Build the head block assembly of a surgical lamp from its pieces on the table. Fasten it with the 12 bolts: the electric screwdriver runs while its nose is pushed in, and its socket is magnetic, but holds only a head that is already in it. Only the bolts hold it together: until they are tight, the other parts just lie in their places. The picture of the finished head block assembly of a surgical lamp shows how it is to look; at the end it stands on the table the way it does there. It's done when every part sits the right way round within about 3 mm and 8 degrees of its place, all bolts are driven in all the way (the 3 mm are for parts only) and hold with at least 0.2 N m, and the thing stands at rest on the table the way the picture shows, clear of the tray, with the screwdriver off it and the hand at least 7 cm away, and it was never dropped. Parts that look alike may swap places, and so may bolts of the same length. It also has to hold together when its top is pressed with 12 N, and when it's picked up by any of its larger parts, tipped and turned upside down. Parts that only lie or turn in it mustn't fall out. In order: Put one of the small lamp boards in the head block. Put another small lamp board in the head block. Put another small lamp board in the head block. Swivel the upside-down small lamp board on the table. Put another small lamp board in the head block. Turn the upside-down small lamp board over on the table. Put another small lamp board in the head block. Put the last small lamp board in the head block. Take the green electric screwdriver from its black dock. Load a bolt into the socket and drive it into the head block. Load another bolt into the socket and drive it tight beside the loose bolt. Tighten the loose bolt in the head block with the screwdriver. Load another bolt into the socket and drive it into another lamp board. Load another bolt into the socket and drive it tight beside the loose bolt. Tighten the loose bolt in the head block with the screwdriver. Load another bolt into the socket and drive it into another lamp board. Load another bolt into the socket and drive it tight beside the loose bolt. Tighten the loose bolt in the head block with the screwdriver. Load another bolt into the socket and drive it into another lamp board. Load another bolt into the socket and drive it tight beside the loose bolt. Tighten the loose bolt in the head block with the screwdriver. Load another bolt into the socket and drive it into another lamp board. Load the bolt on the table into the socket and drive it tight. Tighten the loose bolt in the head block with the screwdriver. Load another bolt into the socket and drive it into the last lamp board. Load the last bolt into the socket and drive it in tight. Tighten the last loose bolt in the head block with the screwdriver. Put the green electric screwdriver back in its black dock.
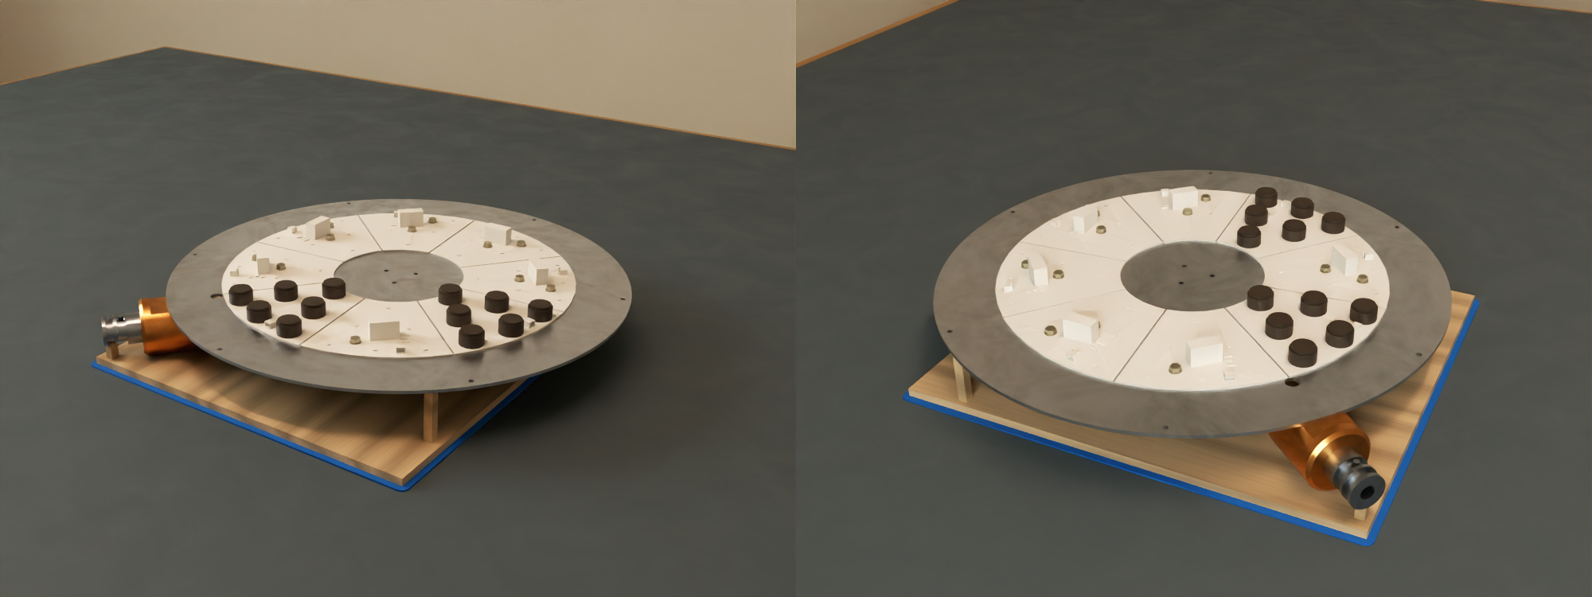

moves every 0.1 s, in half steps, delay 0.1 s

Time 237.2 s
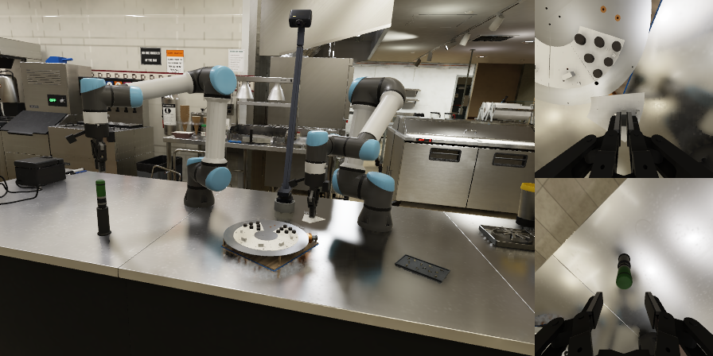C514 R354572532501600500440500580059 L544605538502600499526500596007

R502516498500500500496 L401496523502468502500
L401500523501468504500
R500502500 L399504523501468504500
L414520520502474502500
L438540513500482502500
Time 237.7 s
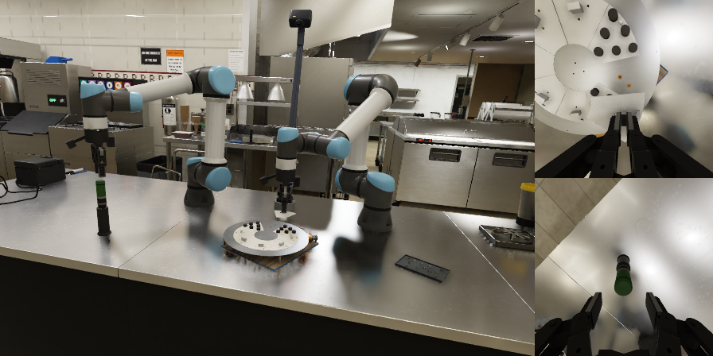C514 R354575532500600501440500580060 L517605544501600500497500600007

L466546505500490502500
L486538499
L497526497
L498516498
L500510500
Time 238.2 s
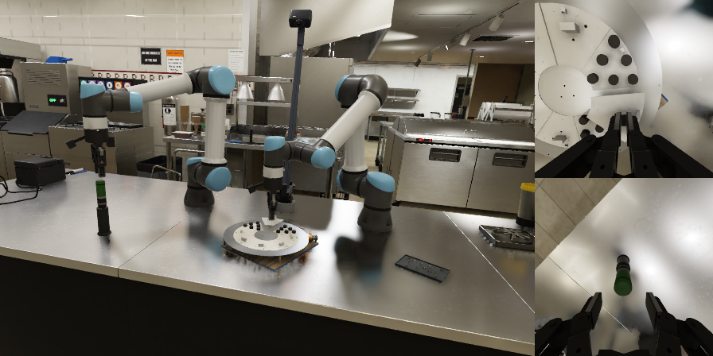C514 R354575532500600501440500580060 L511614545501600500491500600007

hold
hold
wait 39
R500502500
R500512500 L500504500502500502500
R500526500 L500510498503502505500
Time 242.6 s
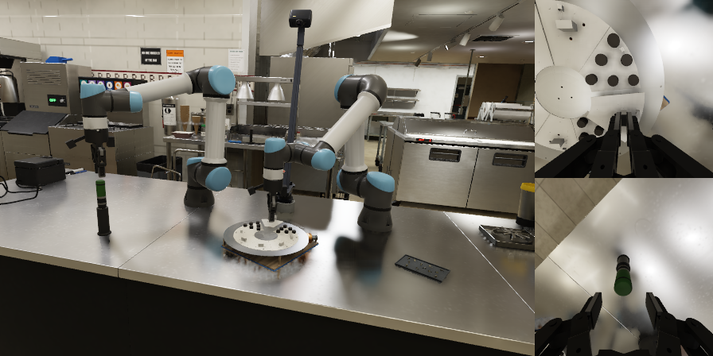C514 R354575532500600501440500580060 L511615545501600500491500600007

R500536498 L500514498
R500542498 L500516500
R500538500 L500512500
R500528500 L500508500
R500520500 L500504498
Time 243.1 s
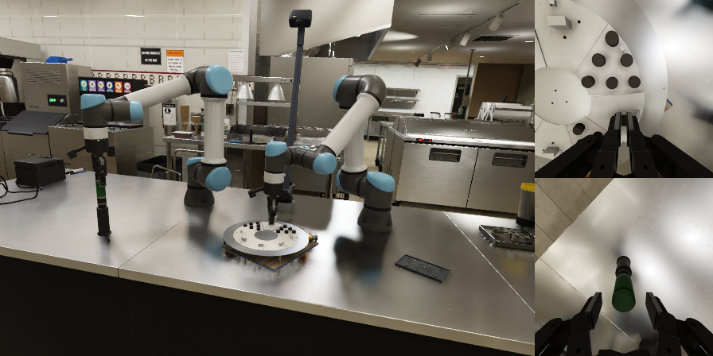C514 R354584532501600501440500580060 L511619545499600501492499600007

R500516500500500500482
R498508500 L498502498
L499502496
hold
hold
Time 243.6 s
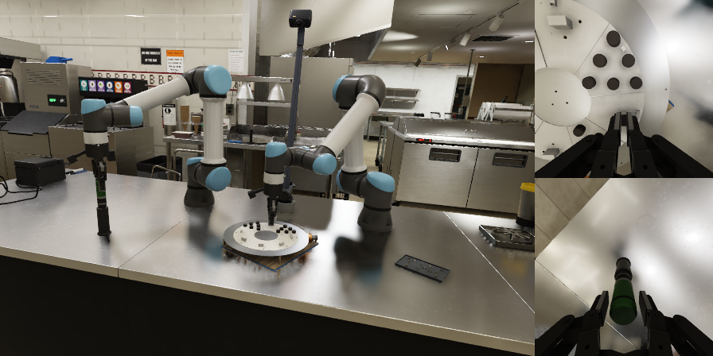C514 R354588532501600501440500580042 L511619544499600501492499600007

R500500500500500500460
R500500500500500500460
R500502500500500500470 L500500500
hold
hold
hold
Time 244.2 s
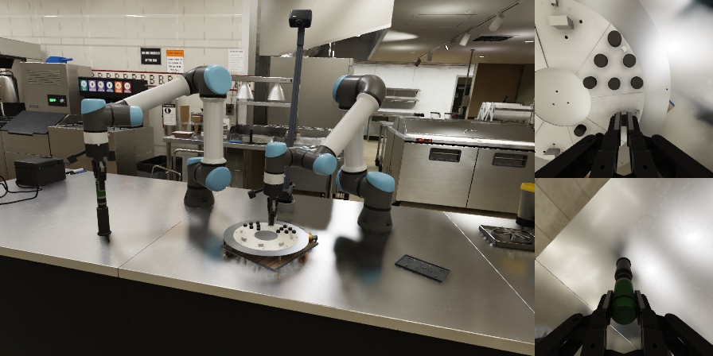C514 R354588532501600501440500580030 L511619544499600501492499600007

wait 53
L500500500500500500514
L500500500500500500510
hold
hold
L500496498
L500482498
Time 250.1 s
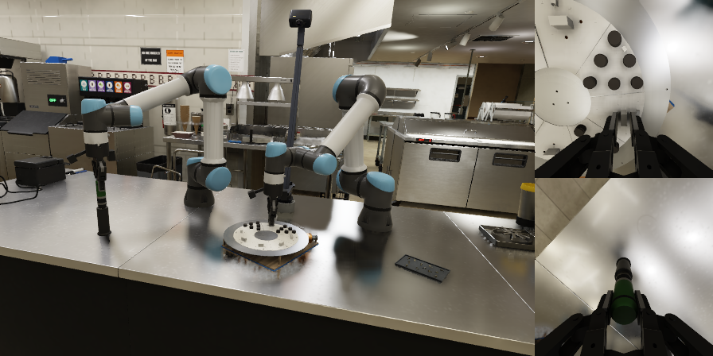C514 R354588532501600501440500580030 L511619544499600501492499600017

L502464498
L518446494500504500500
L538444486500508500503
L563466475500512498503
L583492467498514498503
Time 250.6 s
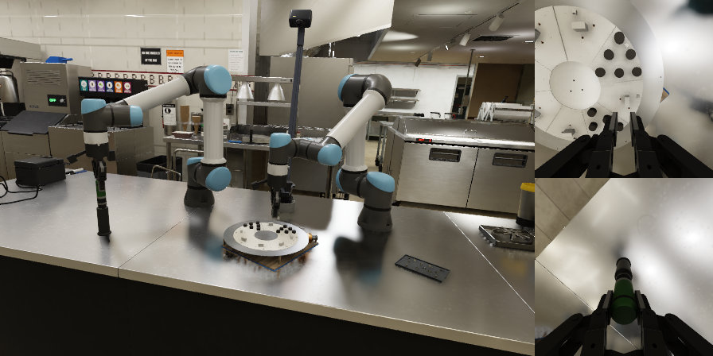C514 R354588532501600501440500580030 L517608542498600501496499600021

L592506463498516498496
L594508463500516498494
L594508463500516498500
L594508461498516498500
L594506461498518498500
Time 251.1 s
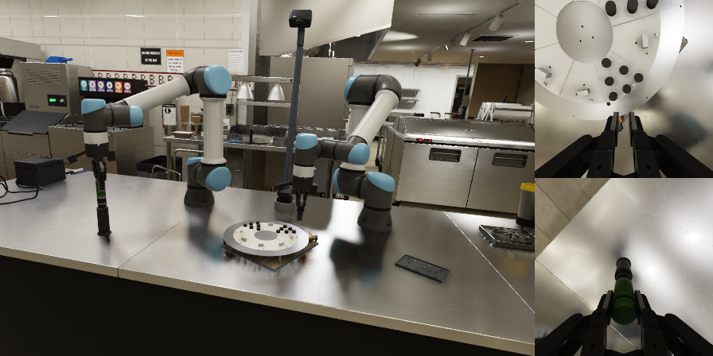C514 R354588532501600501440500580030 L542609532499600501511499599014

L596506462498518498500
L594508463499516496500
L596508464499516496503
L596508464498518498503
L594508463497516497503
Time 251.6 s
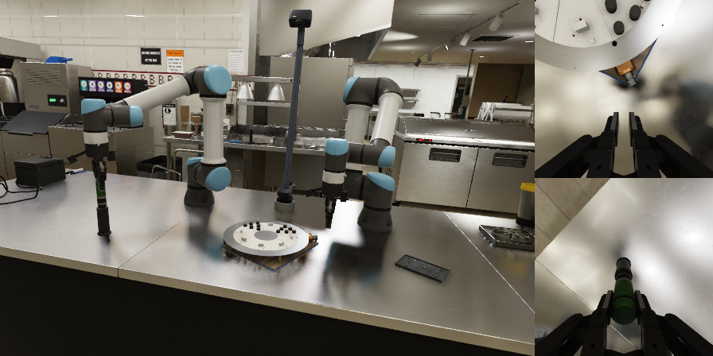C514 R354588532501600501440500580030 L568611522500600500527500596018

L596510462497516495495
L594510463499516496500
L596510464498518498500
L596508464498518498500
L594508461499516496500
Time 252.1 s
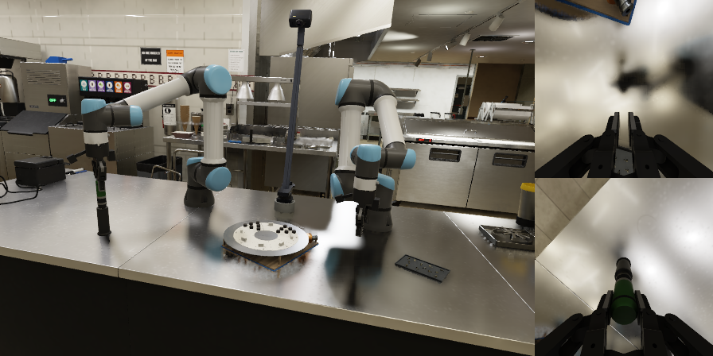C514 R354588532501600501440500580030 L594613513500600499542501591012

L590508462499516496500
L594506461499516496500
L597506460499516496503
L596506462499518496500
L594506465498518498493
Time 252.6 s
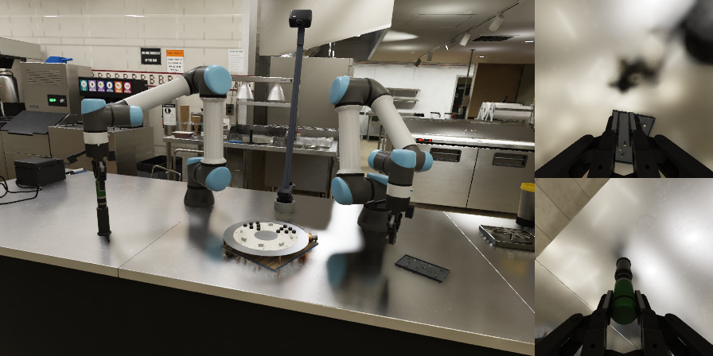C514 R354588532501600501440500580030 L619615502501600499555500583015

L596506464498516498500
L594510463501516496500
L585516466501516496500
L572524469498512498500
L543532481498508498500
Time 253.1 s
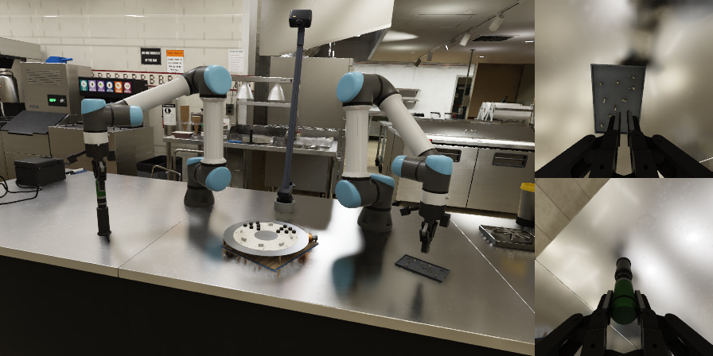C514 R354588532501600501440500580030 L641617494502600499566500575008

L518534494
L504526499
L502516498
L500508500
hold
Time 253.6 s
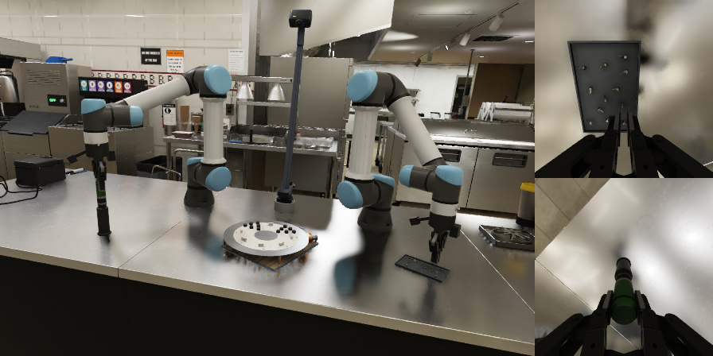C514 R354588532501600501440500580030 L647624492502600499569500572008

hold
hold
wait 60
R500492500 L500504498500498500500
R500474498 L501514496500492500500
R500446498 L501522494500492500500
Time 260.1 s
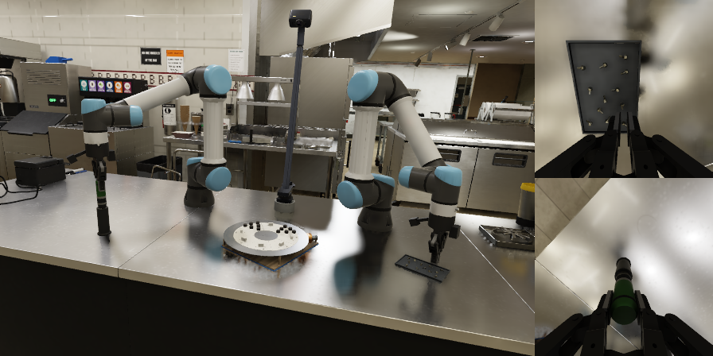C514 R354587532501600501440500580030 L647625492503600498568499573008

R500420500 L501520496500494500500
R500404502 L500516498
R498398502 L500512500
R508402500500498500500 L500508500
R529414498500492500500
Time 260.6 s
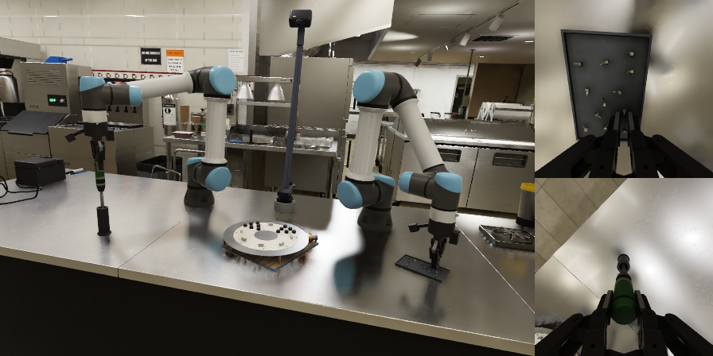C514 R354564532500600500440500580030 L647629491502600499565499576008

R554438497500484500500
R579466497500478500500
R593490496500474500500
R601494498500472500500
R603492498500472498500
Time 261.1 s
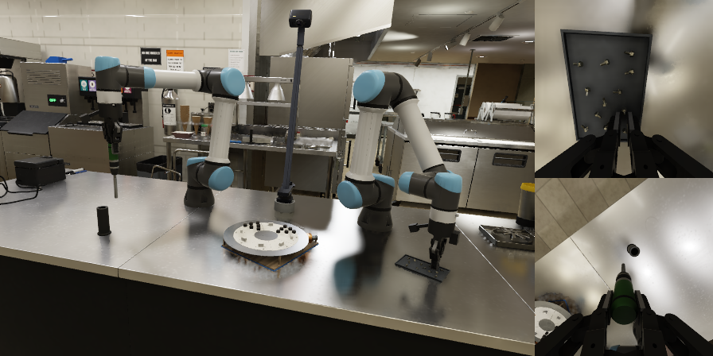C514 R373553532499600500426499568030 L647629491502600499565499576008

R604494494500472498500
R602498494500472498500
R601498496500472500500
R603496498498470500500
R601494498498472498500
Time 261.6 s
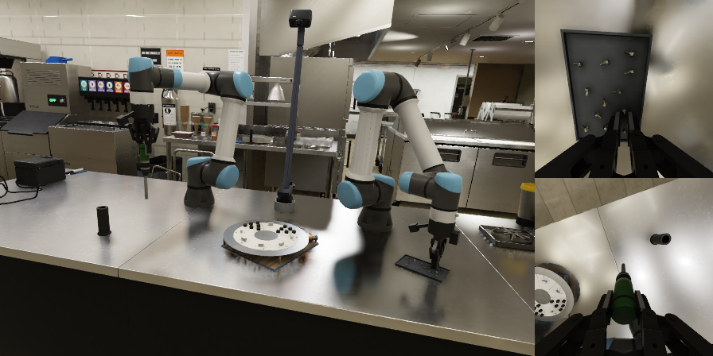C514 R401552531499600501411499545030 L647629491502600499565499576008

R601496496500472498500
R604498494500472498500
R604498494500472498500
R599494495500472498500
R599492497498472498500
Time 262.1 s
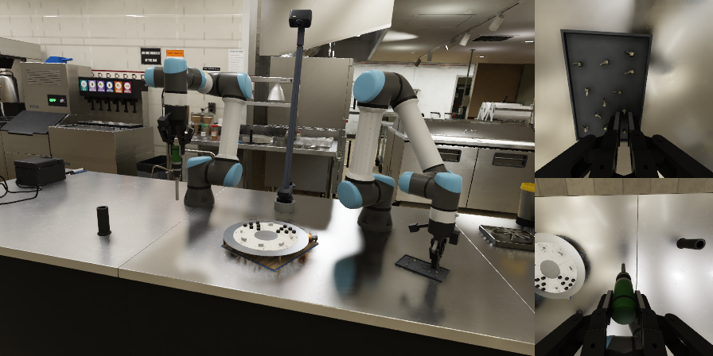C514 R429551530499600501402499520030 L647629491502600499565499576008

R601494498498472498500
R601496498500472498500
R601498496500472498500
R604496494500472498500
R601496496500472498500
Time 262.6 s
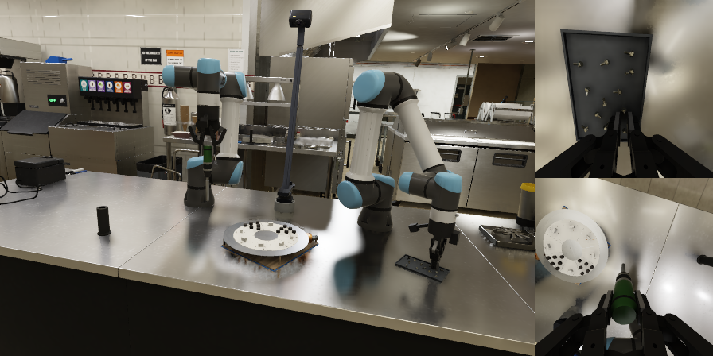C514 R454550529499600501400499496030 L647629491502600499565499576008

R601494498500472498500
R601494498500472498500
R599494495500472498500
R599496495498472498500
R601496496498472498500
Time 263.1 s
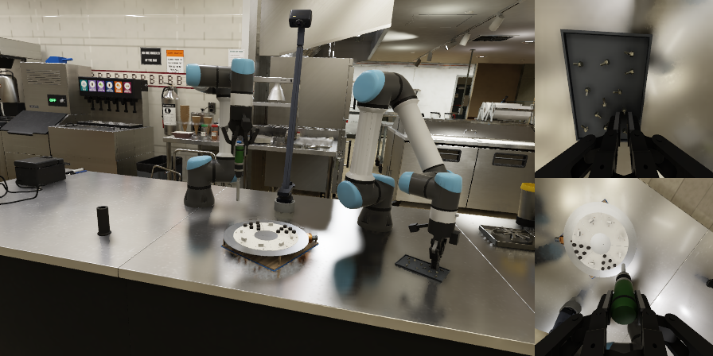C514 R485549529499600501406499467030 L647629491502600499565499576008

R601494496500472498500
R599494495500472498500
R597496495500472498500
R602496494500470498500
R604498492500472500500
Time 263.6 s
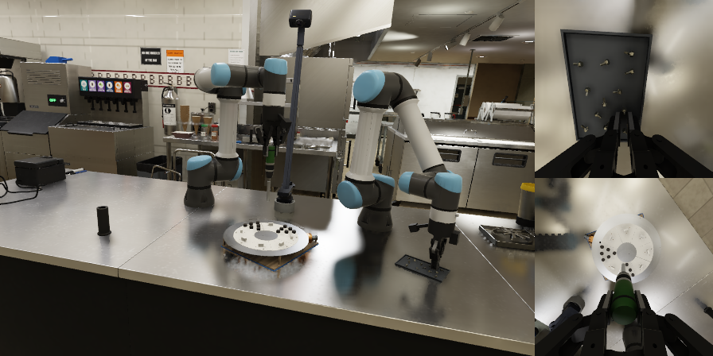C514 R509548528499600500416499445030 L647629491502600499565499576008

R604496494500472498500
R601496496500472498500
R599496495500472498500
R599498495500472498500
R597498497500472498500
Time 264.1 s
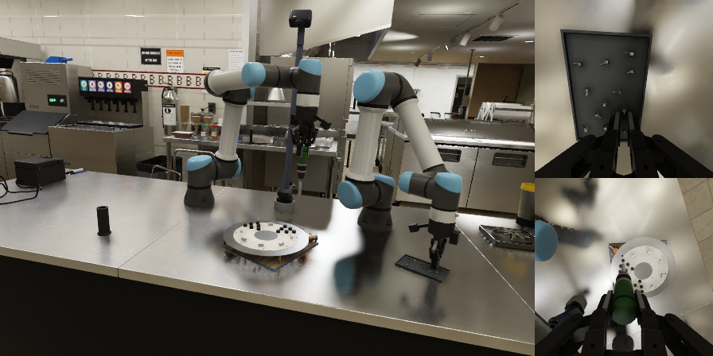C514 R537547527499600500434499425030 L647629491502600499565499576008

R599496497500472498500
R597498495500474500500
R594502490500478500500
R580506489500484498500
R554508487
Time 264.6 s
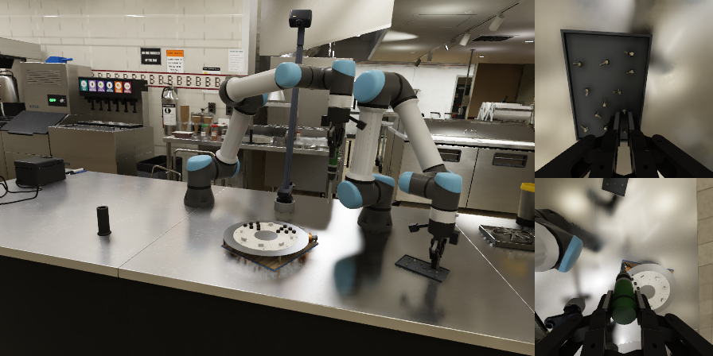C514 R564547526498600500455499411030 L647629491502600499565499576008

R536508487
R520506492
R511500496
hold
R500500500
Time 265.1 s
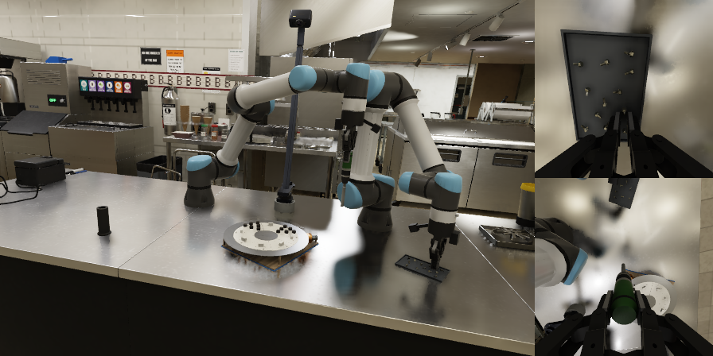C514 R573549524499600501457500410030 L647629491502600499565500576008

hold
hold
hold
hold
hold
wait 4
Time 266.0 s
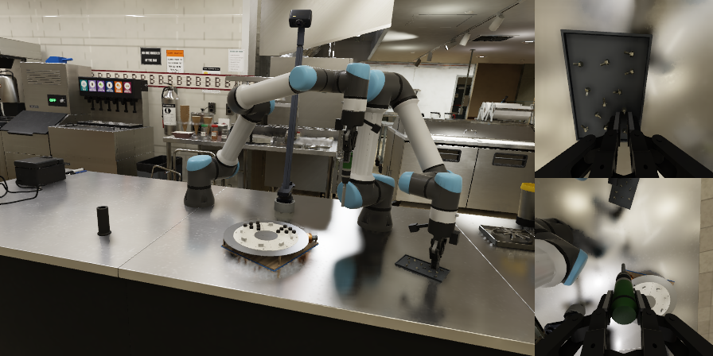C514 R573549524499600501457500410030 L647629491502600499565499576008

hold
hold
hold
L500504500500500500495
hold
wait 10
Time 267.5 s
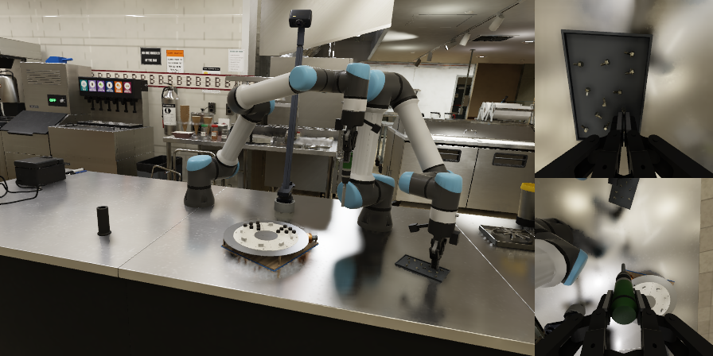C514 R573549524499600501457500410030 L647630491502600499565500576002

hold
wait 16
L500492500
L500474500
L491450504501498504500
L475432513505494515500
